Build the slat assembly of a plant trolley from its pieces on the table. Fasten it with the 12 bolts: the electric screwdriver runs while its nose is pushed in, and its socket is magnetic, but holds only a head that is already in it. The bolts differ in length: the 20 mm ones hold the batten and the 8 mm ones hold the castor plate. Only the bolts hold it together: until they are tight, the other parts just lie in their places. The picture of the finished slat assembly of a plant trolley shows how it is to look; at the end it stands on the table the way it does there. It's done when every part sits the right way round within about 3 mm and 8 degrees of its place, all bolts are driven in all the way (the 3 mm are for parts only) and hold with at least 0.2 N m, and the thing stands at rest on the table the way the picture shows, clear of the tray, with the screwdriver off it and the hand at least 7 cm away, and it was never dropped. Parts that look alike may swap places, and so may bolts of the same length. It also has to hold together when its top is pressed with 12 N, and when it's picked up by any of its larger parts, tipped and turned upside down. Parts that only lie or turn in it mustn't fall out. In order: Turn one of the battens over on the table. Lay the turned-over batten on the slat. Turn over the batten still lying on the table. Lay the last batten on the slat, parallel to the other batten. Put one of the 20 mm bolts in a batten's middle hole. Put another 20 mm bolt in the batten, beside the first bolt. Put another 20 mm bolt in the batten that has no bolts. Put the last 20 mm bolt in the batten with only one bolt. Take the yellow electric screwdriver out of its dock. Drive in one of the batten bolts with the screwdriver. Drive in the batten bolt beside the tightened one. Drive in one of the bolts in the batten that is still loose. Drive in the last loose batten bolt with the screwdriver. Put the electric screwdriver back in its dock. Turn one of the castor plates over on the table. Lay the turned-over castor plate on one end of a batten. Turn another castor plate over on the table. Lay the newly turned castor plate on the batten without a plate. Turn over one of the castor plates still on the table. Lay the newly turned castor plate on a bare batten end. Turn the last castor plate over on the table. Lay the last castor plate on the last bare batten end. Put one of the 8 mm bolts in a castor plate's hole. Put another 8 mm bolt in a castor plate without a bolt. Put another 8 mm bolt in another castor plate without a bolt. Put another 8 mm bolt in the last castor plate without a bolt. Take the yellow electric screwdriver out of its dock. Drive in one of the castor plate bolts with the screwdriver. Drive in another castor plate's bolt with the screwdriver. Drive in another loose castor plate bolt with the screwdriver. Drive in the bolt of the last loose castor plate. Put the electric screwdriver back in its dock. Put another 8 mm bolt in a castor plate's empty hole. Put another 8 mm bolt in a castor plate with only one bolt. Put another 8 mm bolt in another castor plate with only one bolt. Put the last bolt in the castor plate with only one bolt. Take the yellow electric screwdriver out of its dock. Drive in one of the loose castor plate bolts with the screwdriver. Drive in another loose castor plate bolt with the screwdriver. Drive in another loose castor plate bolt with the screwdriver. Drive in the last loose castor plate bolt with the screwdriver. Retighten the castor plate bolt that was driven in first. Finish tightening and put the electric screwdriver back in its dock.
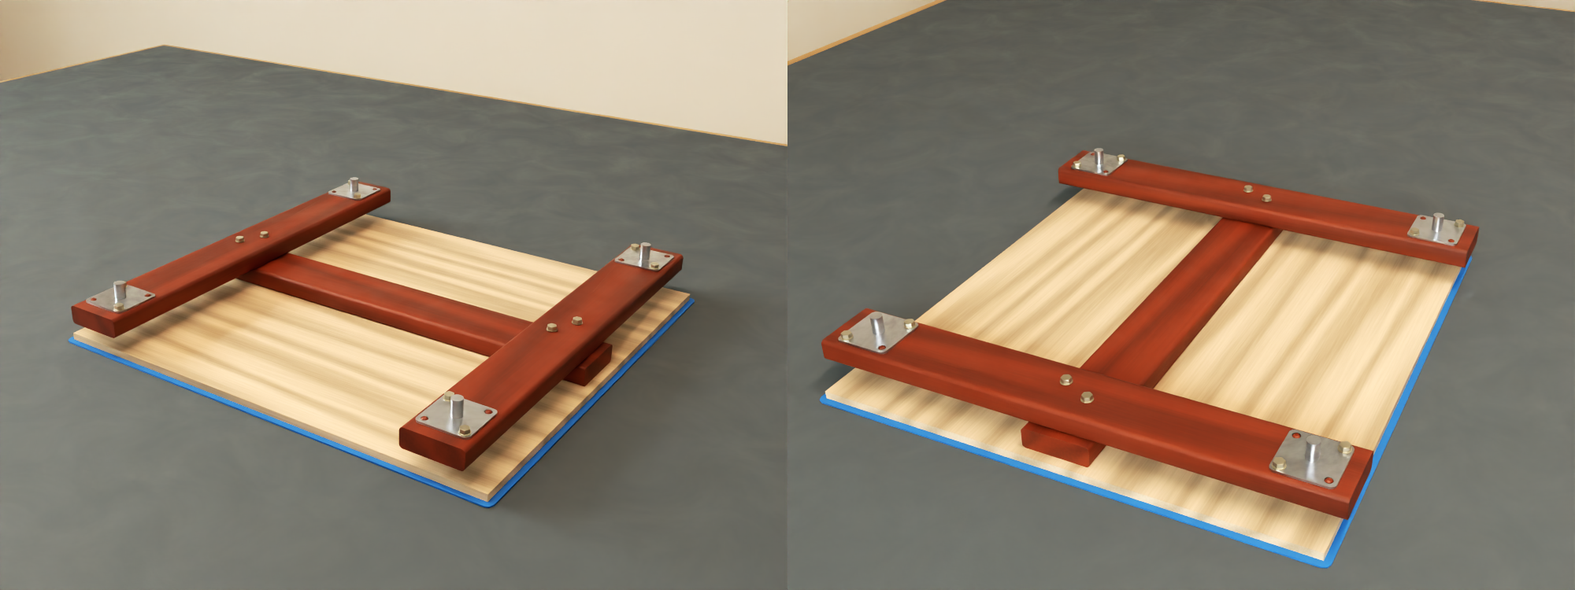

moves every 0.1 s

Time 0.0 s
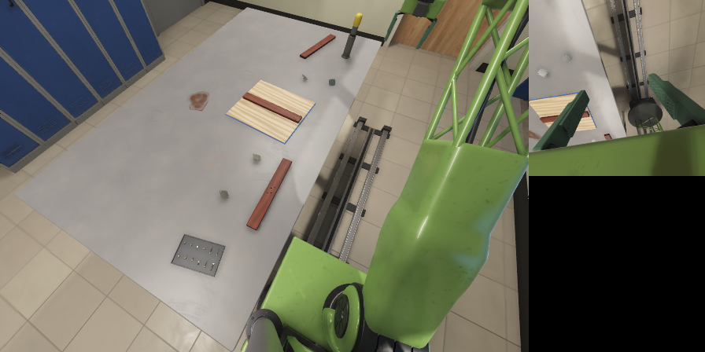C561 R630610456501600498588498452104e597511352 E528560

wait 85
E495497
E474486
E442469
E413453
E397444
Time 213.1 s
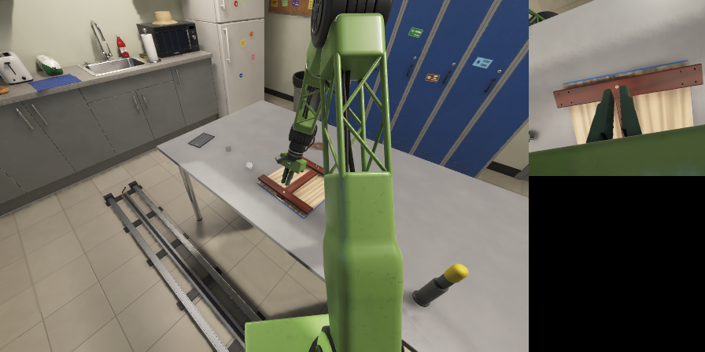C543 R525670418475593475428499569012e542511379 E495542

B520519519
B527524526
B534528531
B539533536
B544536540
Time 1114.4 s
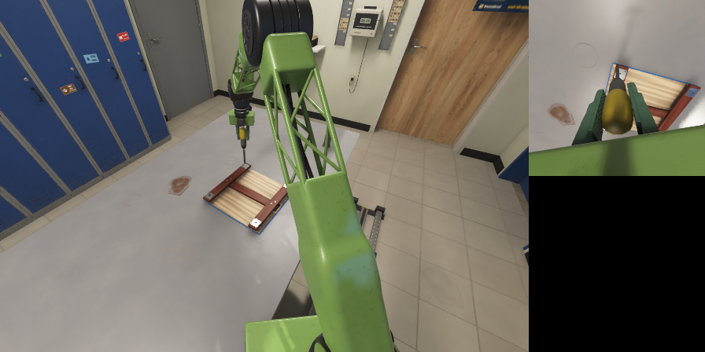C543 R475645473501600500600499491034e508519380 E495542

R498502497502500499500
R499502498
hold
hold
R500501501501500500500
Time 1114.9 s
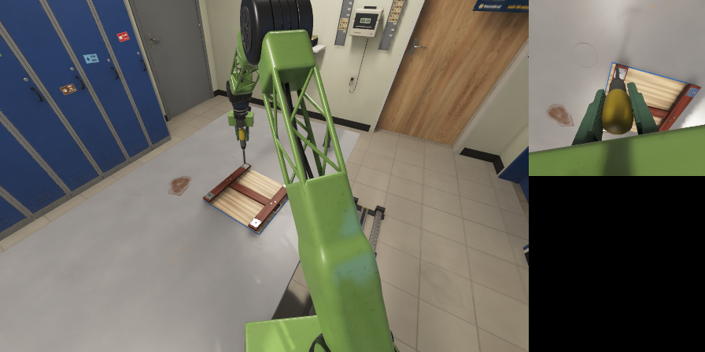C543 R475645472502600502600498491034e507519379 E495542

hold
hold
hold
hold
hold
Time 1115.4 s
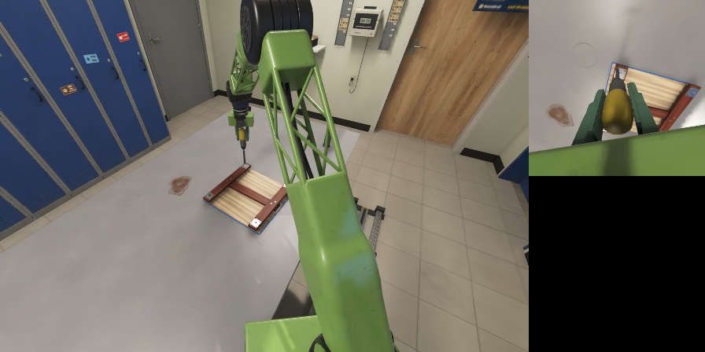C543 R475645472502600502600499491034e507518379 E495542

hold
hold
hold
hold
hold
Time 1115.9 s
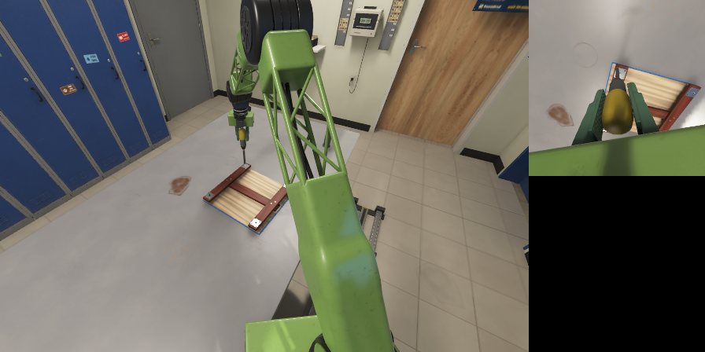C543 R475645472502600502600499491034e507518379 E495542

hold
hold
hold
hold
hold
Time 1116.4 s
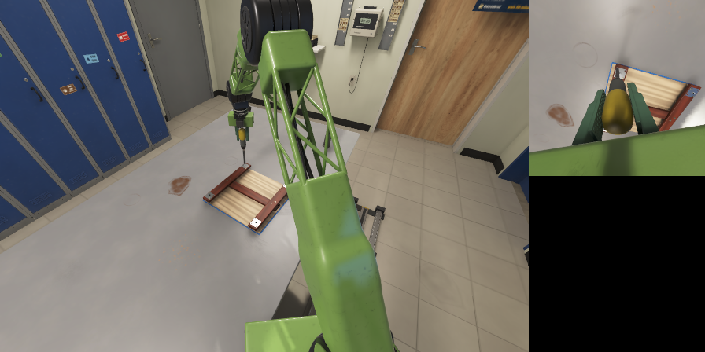C543 R475645472502600502600499491034e507518379 E495542

hold
hold
hold
hold
hold
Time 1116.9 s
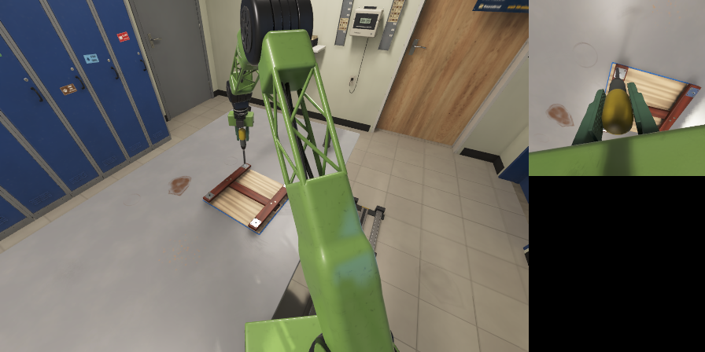C543 R475645472502600502600499491034e507518379 E495542

hold
hold
hold
hold
hold
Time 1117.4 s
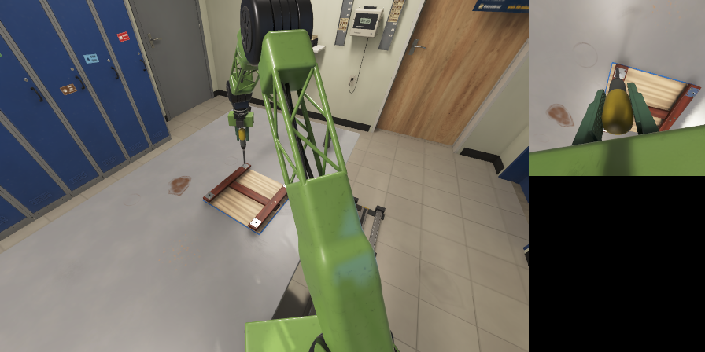C543 R475645472502600502600499491034e507518379 E495542

hold
hold
hold
hold
hold
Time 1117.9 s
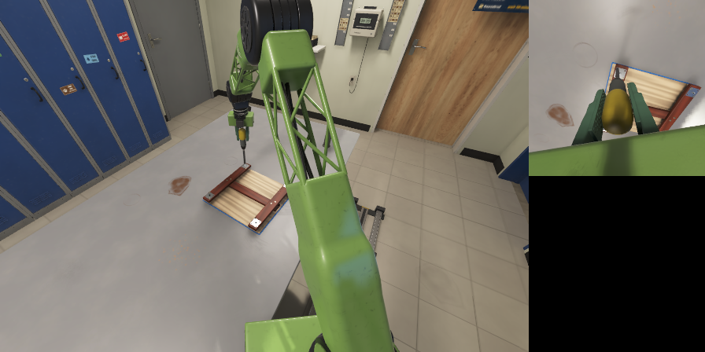C543 R475645472502600502600499491034e507518379 E495542

hold
hold
hold
hold
hold
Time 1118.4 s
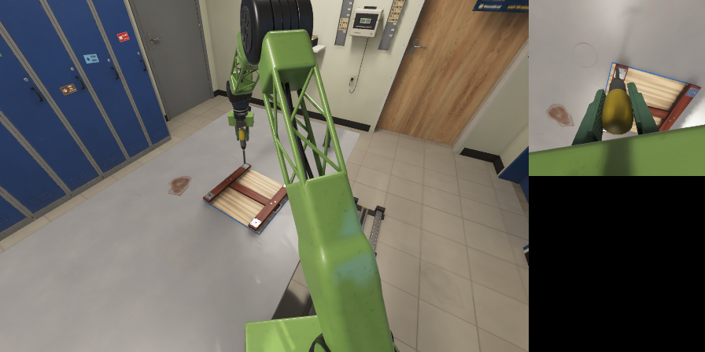C543 R475645472502600502600499491034e507518379 E495542

hold
hold
hold
hold
hold
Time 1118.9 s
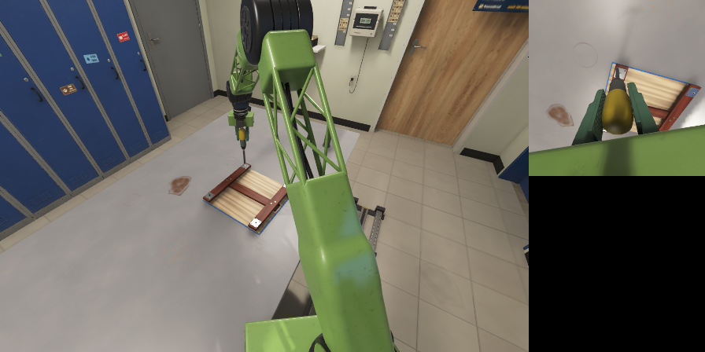C543 R475645472502600502600499491034e507518379 E495542

hold
hold
hold
hold
hold
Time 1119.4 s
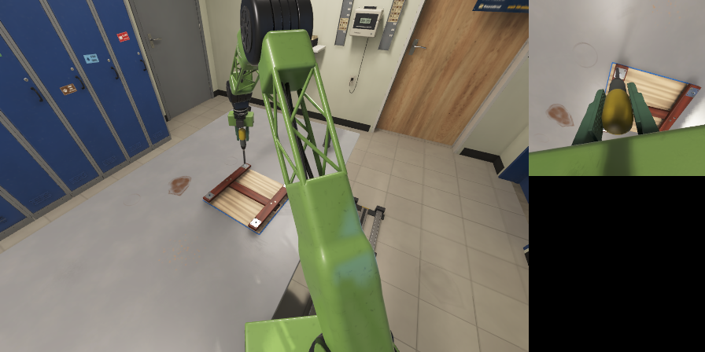C543 R475645472502600502600499491034e507518379 E495542

hold
hold
hold
hold
hold
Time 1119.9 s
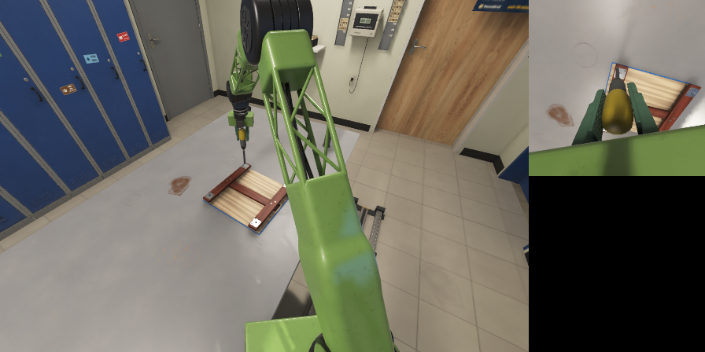C543 R475645472502600502600499491034e507518379 E495542

hold
hold
hold
hold
hold
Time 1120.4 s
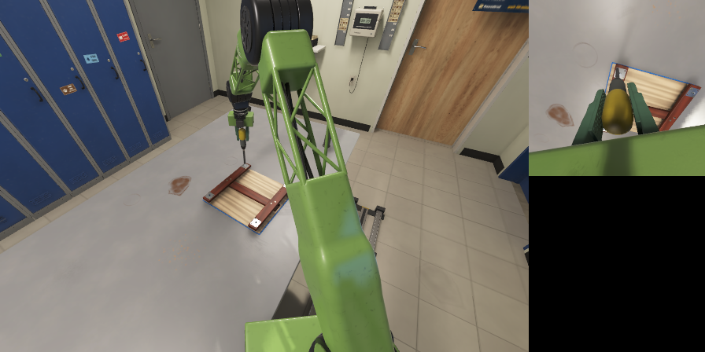C543 R475645472502600502600499491034e507518379 E495542

hold
hold
hold
hold
hold
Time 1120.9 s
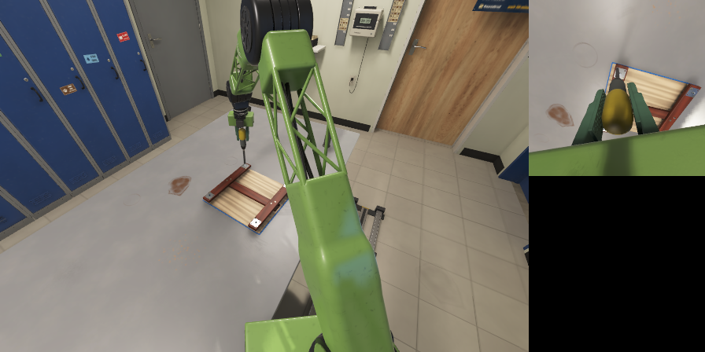C543 R475645472502600502600499491034e507518379 E495542

hold
hold
hold
hold
hold
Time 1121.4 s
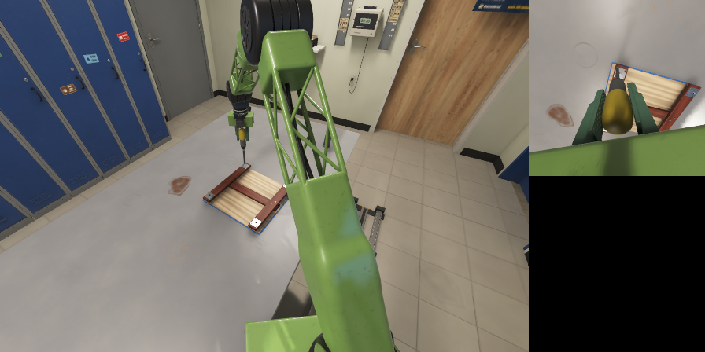C543 R475645472502600502600499491034e507518379 E495542

hold
hold
hold
hold
hold
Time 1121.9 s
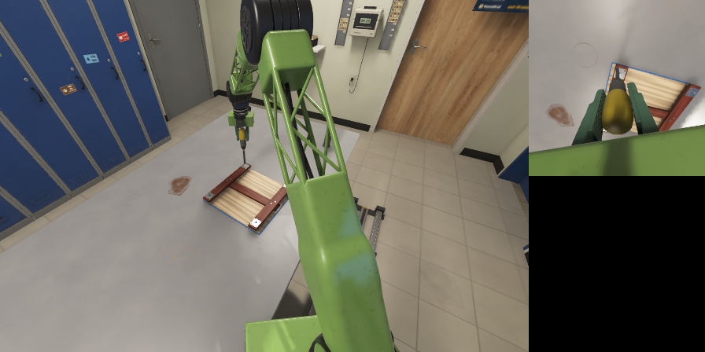C543 R475645472502600502600499491034e507518379 E495542

hold
hold
hold
hold
hold
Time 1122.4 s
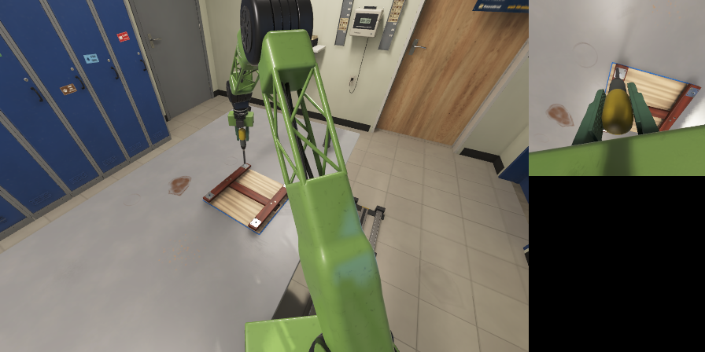C543 R475645472502600502600499491034e507518379 E495542

hold
hold
hold
hold
hold
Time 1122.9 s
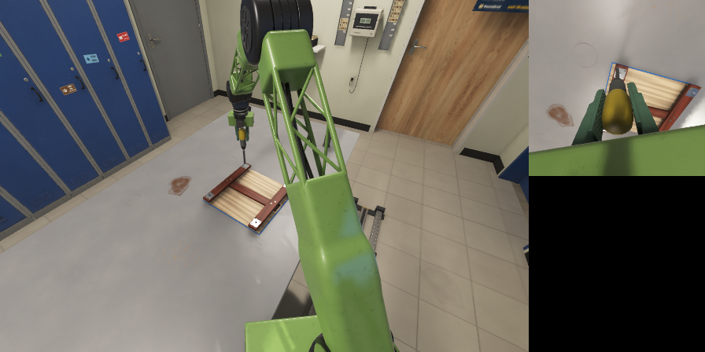C543 R475645472502600502600499491034e507518379 E495542

hold
hold
hold
hold
hold
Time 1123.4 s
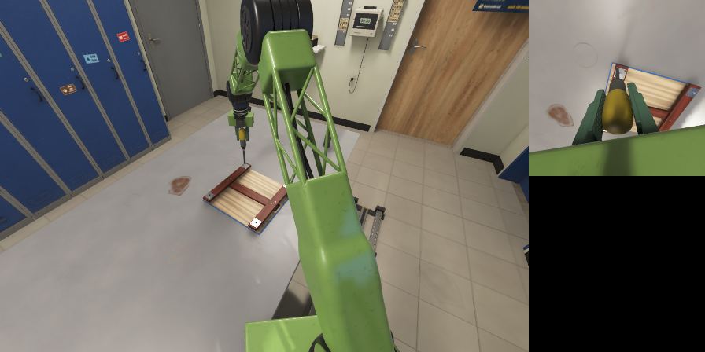C543 R475645472502600503600499491034e507518379 E495542

hold
R500501502
hold
hold
hold
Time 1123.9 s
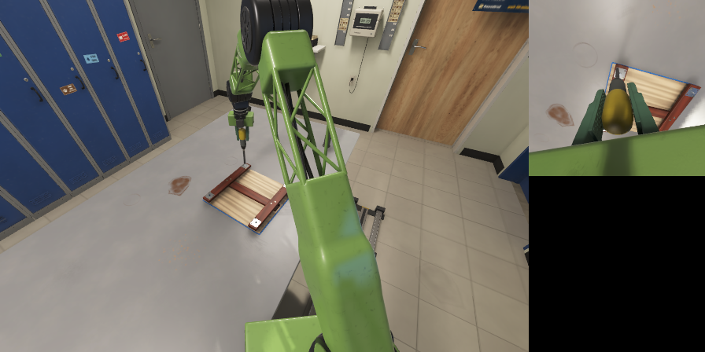C543 R475645472502600502600499491034e507519379 E495542

hold
hold
hold
hold
hold
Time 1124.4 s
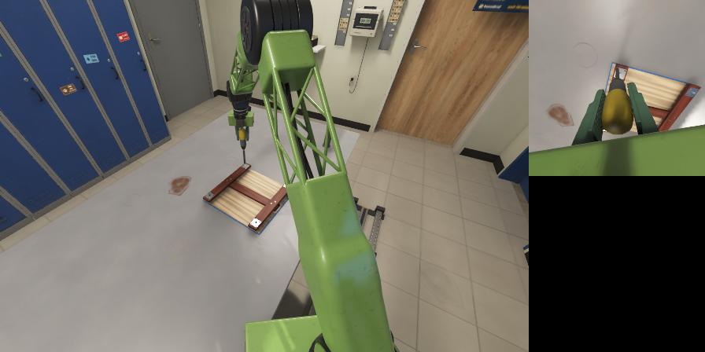C543 R475645472502600502600499491034e507519379 E495542

hold
hold
hold
hold
hold
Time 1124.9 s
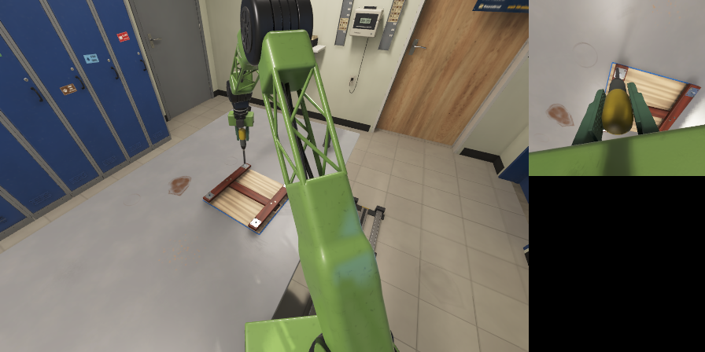C543 R475645472502600502600499491034e507519379 E495542

hold
hold
hold
hold
hold
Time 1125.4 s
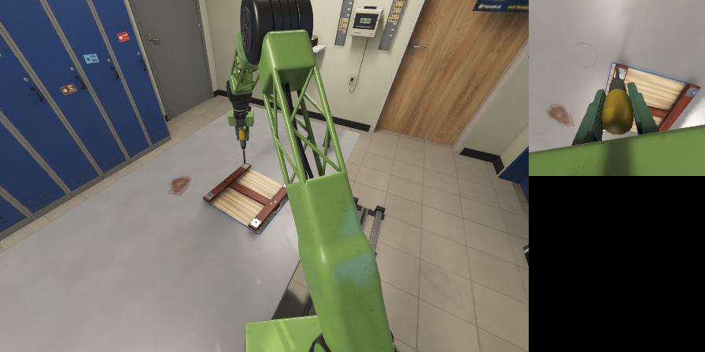C543 R475645472502600502600499491034e507519379 E495542

hold
hold
hold
hold
hold
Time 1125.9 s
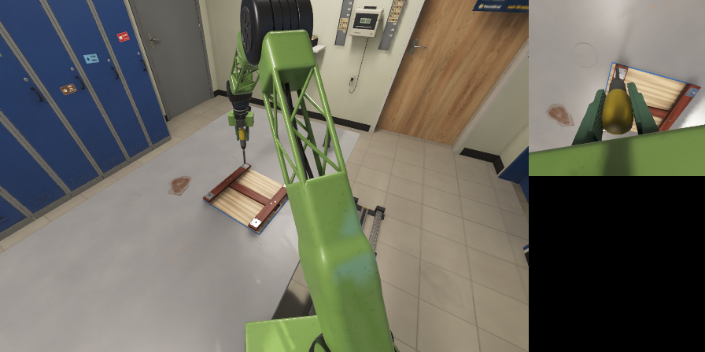C543 R475645472502600502600499491034e507519379 E495542

hold
hold
hold
hold
hold
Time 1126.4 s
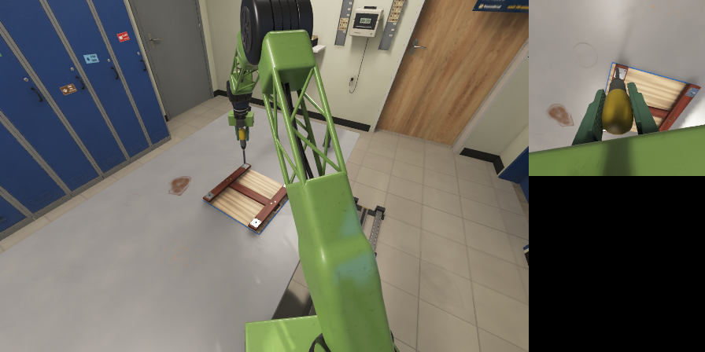C543 R475645472502600502600499491034e507519379 E495542

hold
hold
hold
hold
hold
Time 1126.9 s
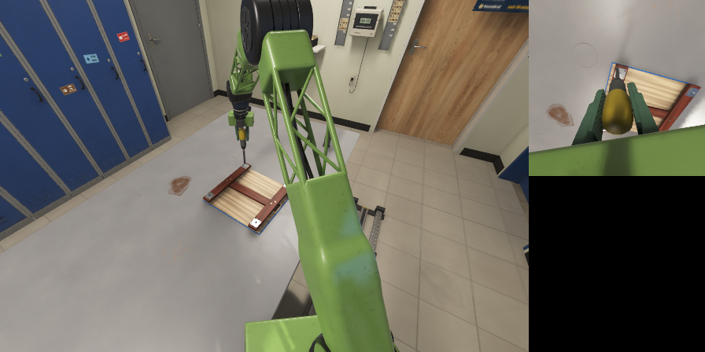C543 R475645472502600502600499491034e507519379 E495542

hold
hold
hold
hold
hold
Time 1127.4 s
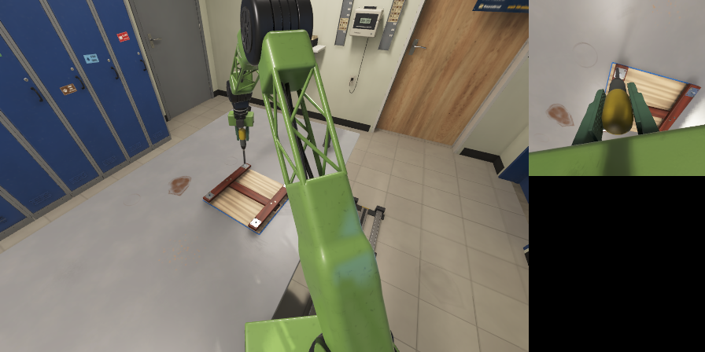C543 R475645472502600502600499491034e507519379 E495542

hold
hold
hold
hold
hold
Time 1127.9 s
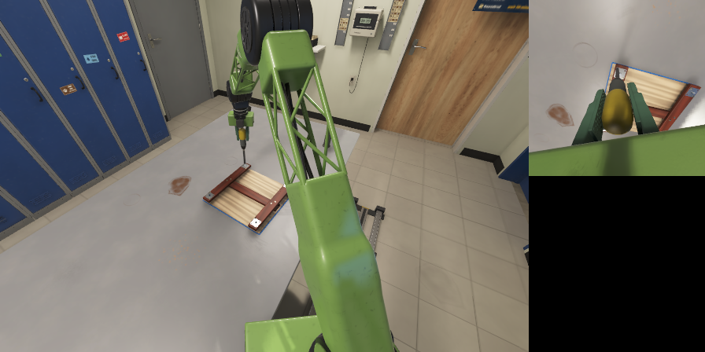C543 R475645472502600502600499491034e507519379 E495542

hold
hold
hold
hold
hold
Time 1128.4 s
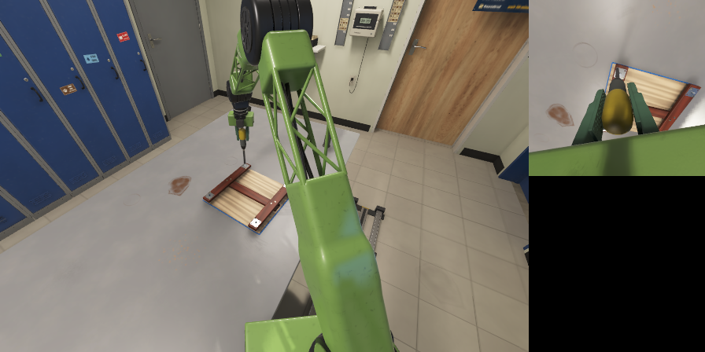C543 R475645472502600502600499491034e507519379 E495542

R500498501
R500496501
R500492500
R501488500
R504485498
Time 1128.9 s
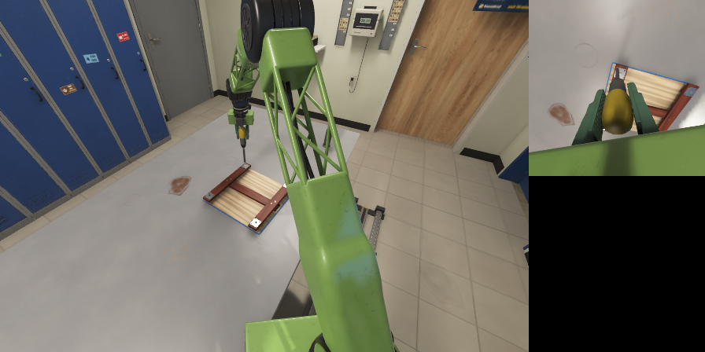C543 R475643472502600503600499491034e508517378 E495542

R506487497
R508497496
R507507497
R504507498
hold
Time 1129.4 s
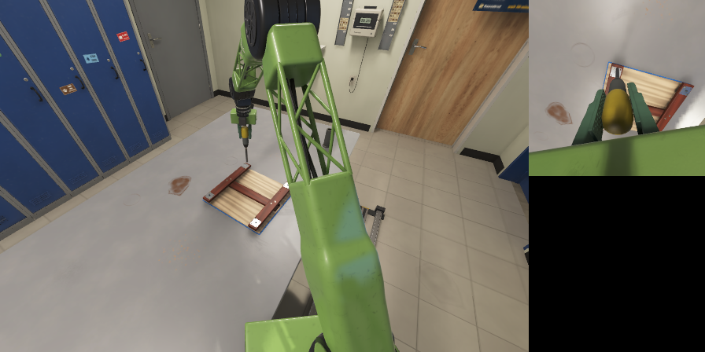C543 R478641470502600503600499491034e509515376 E495542

hold
hold
hold
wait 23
R500498501500495500500
R500496501500489500500
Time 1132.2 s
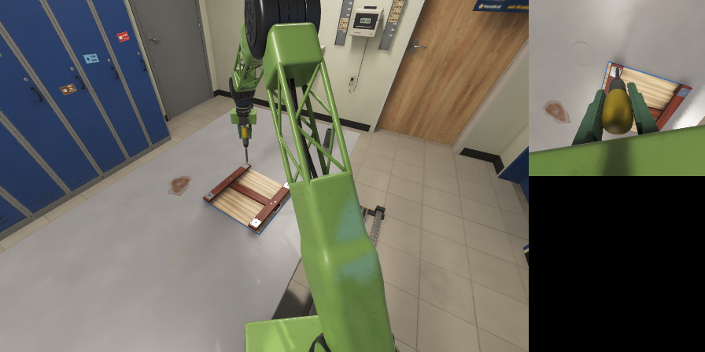C543 R478641470502600503600499497034e510515376 E495542

R499497502500483500500
R499499502500476500500
R499501503500473500500
R499500503500472500500
R499500503500472500500
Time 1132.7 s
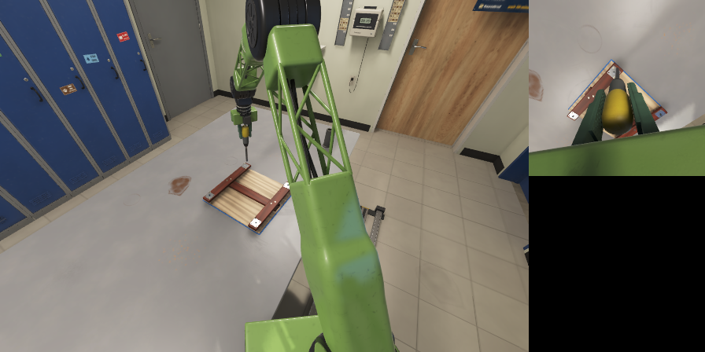C543 R478641471500600503590499544034e510516377 E495542

R499500503500472500500
R499500504500473500500
R499500503500474500500
R499500502500479500500
R500500501500486500500
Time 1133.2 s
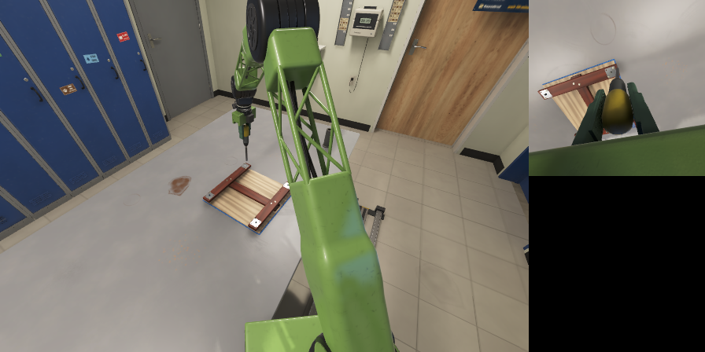C543 R477641473498600503561499579034e510517379 E495542

R500500500500493500500
R500499500
hold
R500499500500500500500
hold
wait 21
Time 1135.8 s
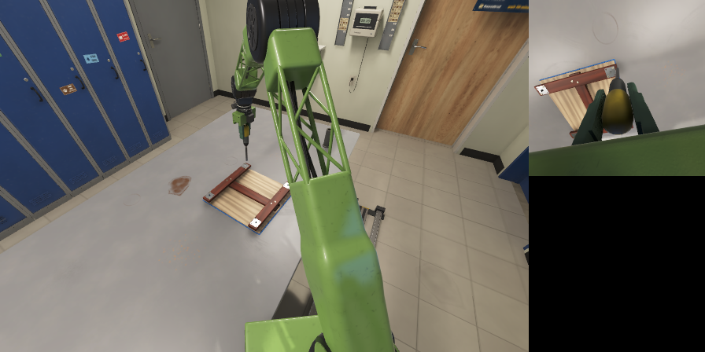C543 R478641473498600503558499582034e510518379 E495542

R496499497
R492500494
R492502494
R496504496
R499504499
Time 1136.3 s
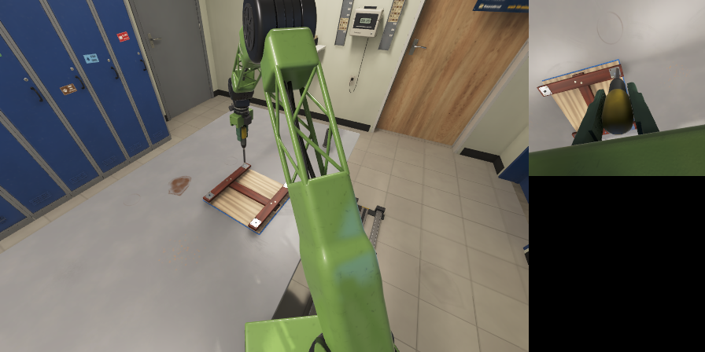C543 R475643471498600503558499582034e508517378 E495542

hold
hold
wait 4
R500500500
R500501500
R500502500
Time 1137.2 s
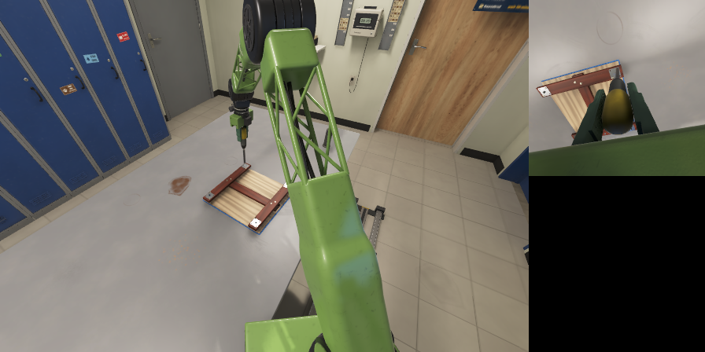C543 R475643471498600503558499582034e508518379 E495542

R500502500
hold
R500501500
R500501500
R500501500
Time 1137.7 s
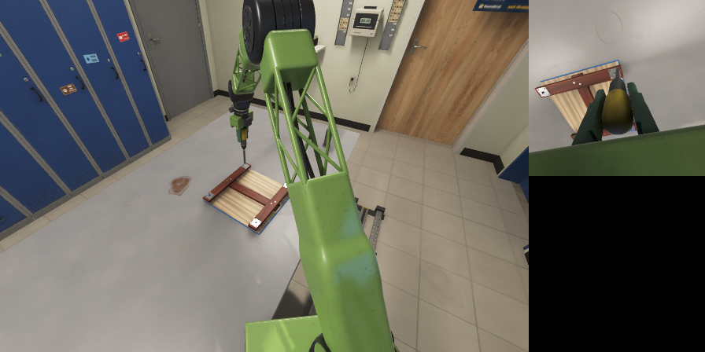C543 R475645471498600503558499582034e508518379 E495542

R500502500
hold
hold
R500503500
hold
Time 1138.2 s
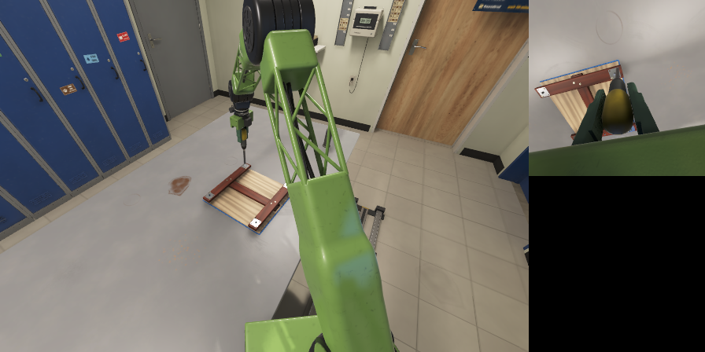C543 R475645471498600503558499582034e508518379 E495542

hold
hold
hold
hold
hold
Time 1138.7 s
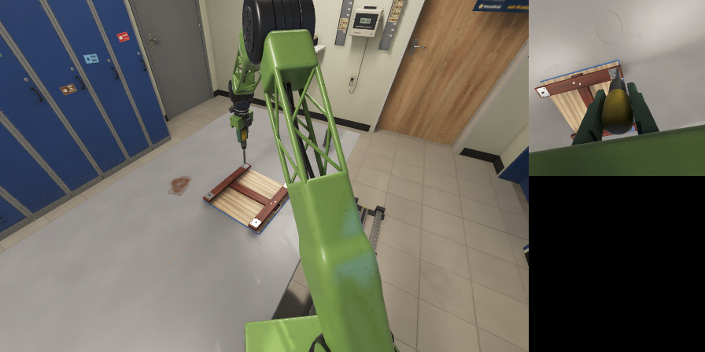C543 R475645471498600503558499582034e508518380 E495542

hold
hold
hold
hold
R500503500
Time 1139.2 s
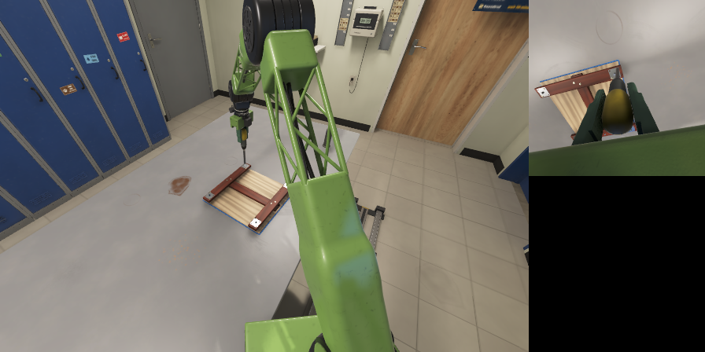C543 R475645471498600503558499582034e508518380 E495542

hold
R499504500
hold
hold
R500503500
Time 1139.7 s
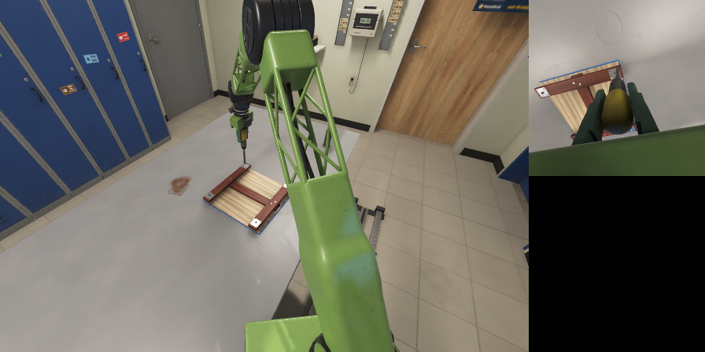C543 R475645471498600503558499582034e508519380 E495542

R500504500
hold
hold
R500504500
hold
